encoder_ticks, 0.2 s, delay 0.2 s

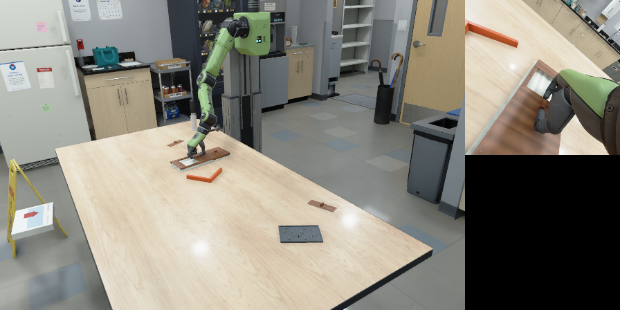R joints -1 36 56 -52 86, 335 -576 17, 0 2 -100, 10 -99 -2, 14, tips 17 26 106, 17 67 107, 7 44 71, -10 41 63. Torso joints 858. Base. Camera 1940 -1284 778, -80 46 -40, 52 86 -4
2034,2457,2689,1456,3028,14,17,26,106,17,67,107,7,44,71,-10,41,63,858,0,0,2048

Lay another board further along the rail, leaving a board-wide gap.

2020,2466,2728,1422,3039,15,17,26,106,17,68,107,7,44,74,-10,41,66,858,0,0,2048
